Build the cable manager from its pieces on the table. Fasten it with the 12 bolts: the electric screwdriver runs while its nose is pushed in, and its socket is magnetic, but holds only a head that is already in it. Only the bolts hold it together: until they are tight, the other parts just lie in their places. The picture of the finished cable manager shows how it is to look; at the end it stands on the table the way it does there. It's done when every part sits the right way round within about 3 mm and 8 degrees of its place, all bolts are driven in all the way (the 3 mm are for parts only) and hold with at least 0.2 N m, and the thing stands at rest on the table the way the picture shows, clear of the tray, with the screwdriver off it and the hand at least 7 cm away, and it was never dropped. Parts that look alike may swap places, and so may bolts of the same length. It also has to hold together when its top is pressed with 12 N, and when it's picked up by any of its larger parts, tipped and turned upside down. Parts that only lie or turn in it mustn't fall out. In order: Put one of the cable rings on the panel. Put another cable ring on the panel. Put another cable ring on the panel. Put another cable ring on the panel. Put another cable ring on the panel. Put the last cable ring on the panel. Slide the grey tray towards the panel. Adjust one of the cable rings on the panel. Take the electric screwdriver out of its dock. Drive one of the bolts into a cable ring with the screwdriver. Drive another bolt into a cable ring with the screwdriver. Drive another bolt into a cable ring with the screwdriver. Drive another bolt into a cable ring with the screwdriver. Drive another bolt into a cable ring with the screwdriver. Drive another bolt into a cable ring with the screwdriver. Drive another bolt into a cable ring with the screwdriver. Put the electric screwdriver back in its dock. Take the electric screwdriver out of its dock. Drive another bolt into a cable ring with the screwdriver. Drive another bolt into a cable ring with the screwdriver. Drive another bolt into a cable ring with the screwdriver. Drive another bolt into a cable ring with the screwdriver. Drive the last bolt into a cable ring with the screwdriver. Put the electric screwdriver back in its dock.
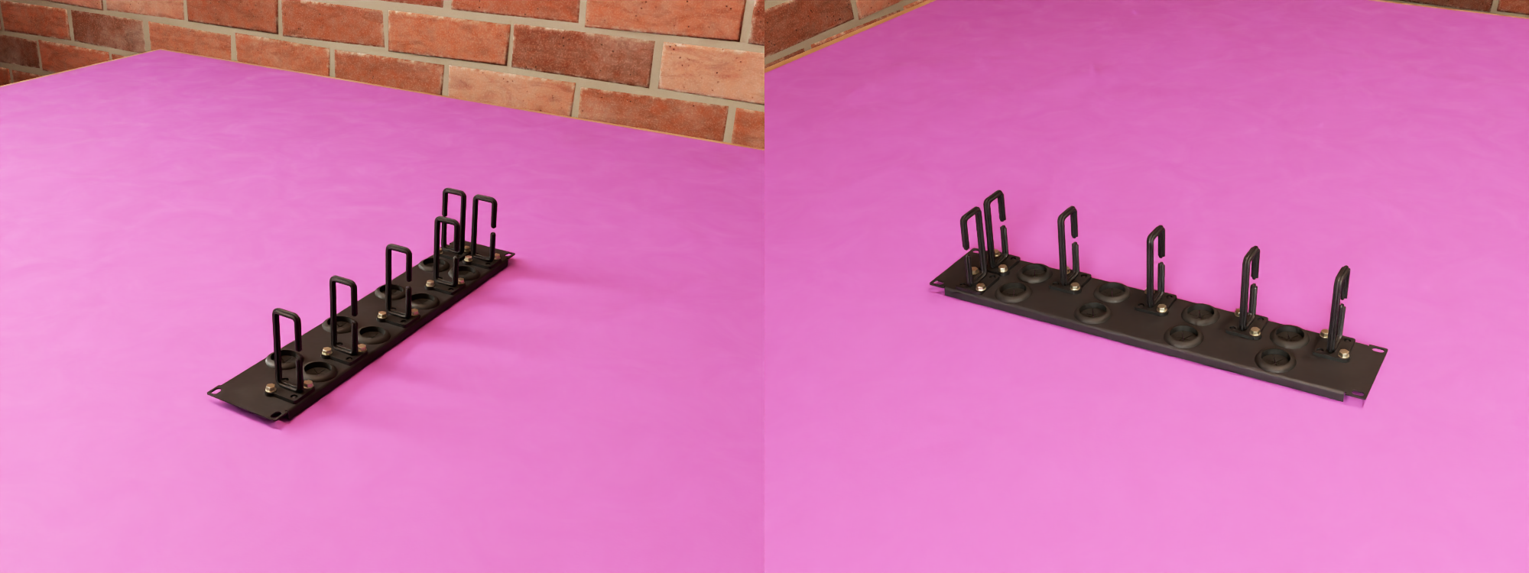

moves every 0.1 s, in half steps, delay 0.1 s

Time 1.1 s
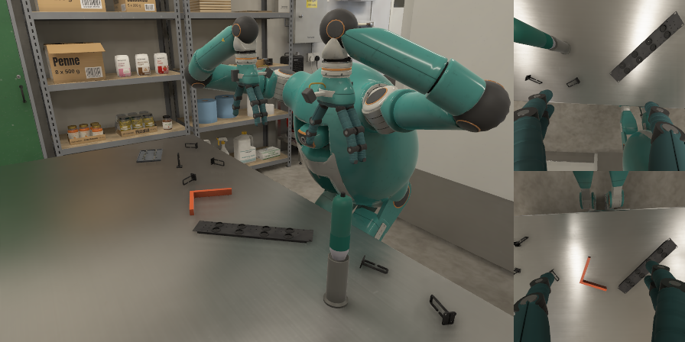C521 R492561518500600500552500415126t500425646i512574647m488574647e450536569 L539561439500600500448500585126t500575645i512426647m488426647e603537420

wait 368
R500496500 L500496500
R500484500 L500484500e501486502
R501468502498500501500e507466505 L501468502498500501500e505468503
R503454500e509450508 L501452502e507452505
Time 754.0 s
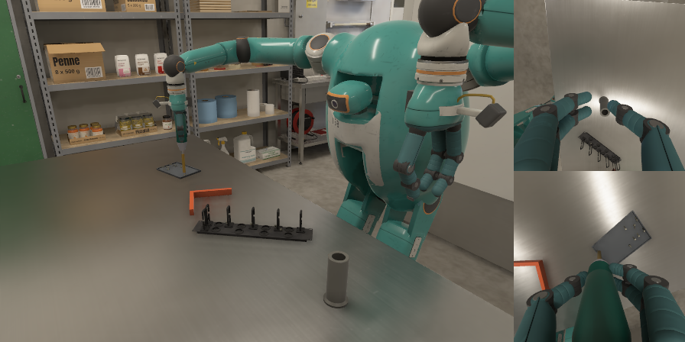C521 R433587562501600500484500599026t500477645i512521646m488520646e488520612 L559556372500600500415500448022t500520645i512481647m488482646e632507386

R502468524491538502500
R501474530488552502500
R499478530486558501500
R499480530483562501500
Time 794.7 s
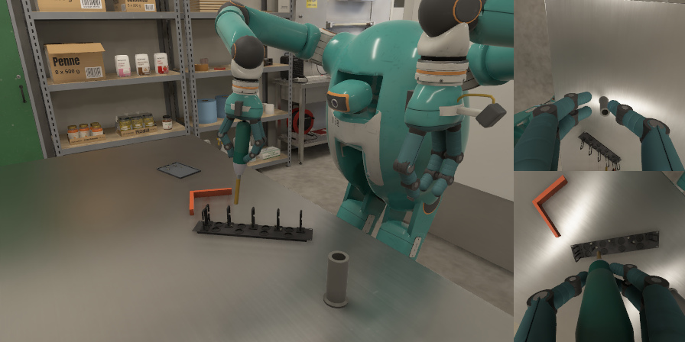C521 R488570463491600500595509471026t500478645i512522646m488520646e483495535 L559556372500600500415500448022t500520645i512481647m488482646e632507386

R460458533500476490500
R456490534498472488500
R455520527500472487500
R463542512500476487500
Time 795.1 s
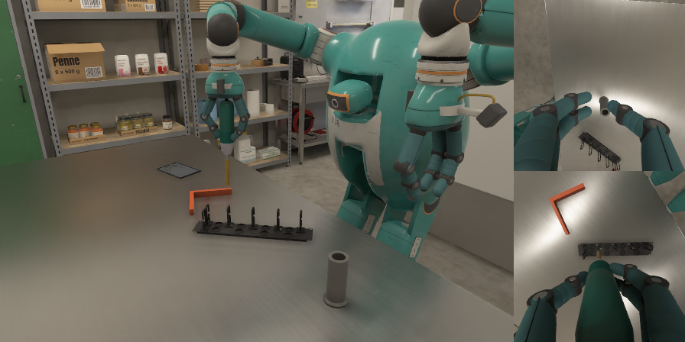C521 R479561469500600498599500488026t500478645i512522646m488520646e480494545 L559556372500600500415500448022t500520645i512481647m488482646e632507386

R476554499498482491500
R486562493499490496500
R494560492500494497500
R501556494e498524488
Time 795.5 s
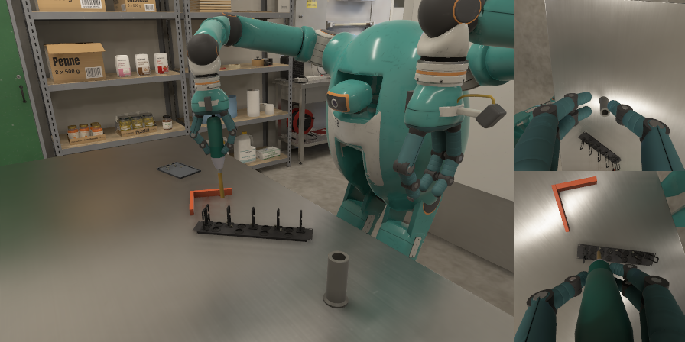C521 R473572470508600498600493501026t500478645i512522646m488520646e478503545 L559556372500600500415500448022t500520645i512481647m488482646e632507386

R504546499
R507534499
R506522501
R504514502
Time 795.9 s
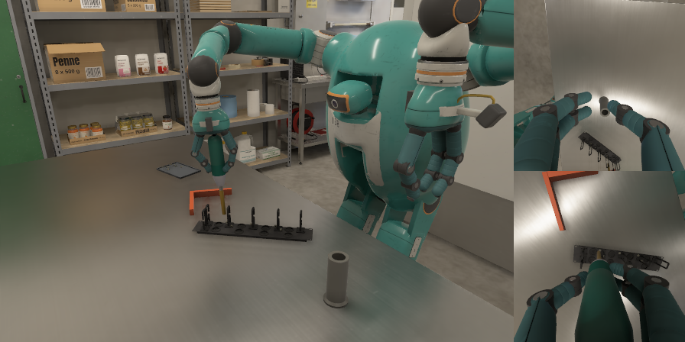C521 R474583470508600499600492503026t500478645i512522646m488520646e477508543 L559556372500600500415500448022t500520645i512481647m488482646e632507386

hold
R501502502
hold
hold
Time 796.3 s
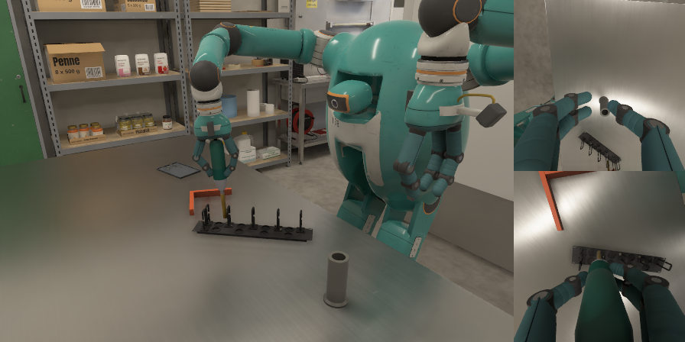C521 R474585470508600499600492503026t500478645i512522646m488520646e477509543 L559556372500600500415500448022t500520645i512481647m488482646e632507386

hold
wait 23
R503502500498500501500
R506506501500500503500
R508510501501500504500
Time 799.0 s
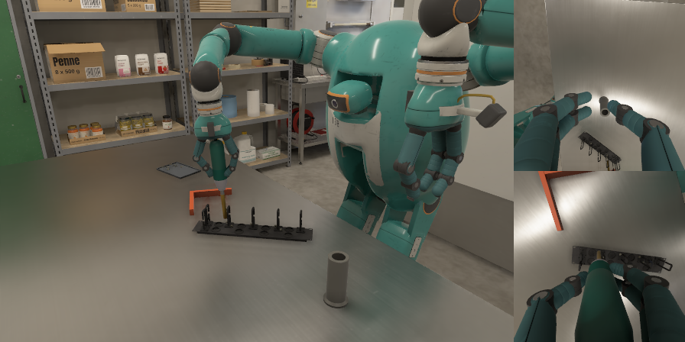C521 R474586470508600498600492503026t500478645i512522646m488520646e477509543 L559556372500600500415500448022t500520645i512481647m488482646e632507386

R509508498
R507504499
R503502500
R500504500
